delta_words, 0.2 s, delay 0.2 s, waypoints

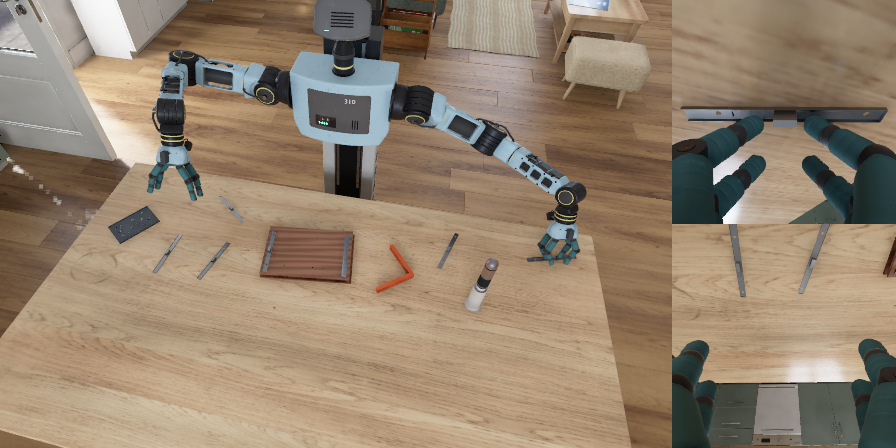R -461 880 851, -10 88 -45, 98 0 -22, 112, tips 19 -66 131, 19 66 131, -19 66 131, -19 -66 131. L 700 1140 796, 3 91 -40, 100 0 7, 30, tips 18 23 131, 19 -23 131, -19 -23 131, -19 23 131. Base. Camera 1166, 0 77 64, 100 1 0

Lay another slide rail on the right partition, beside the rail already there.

R right 0 tipaway 0t500500500i500500500m500500500r500500500 L down 2 tipleft 1 open 1t500501499m500500500 B499500500
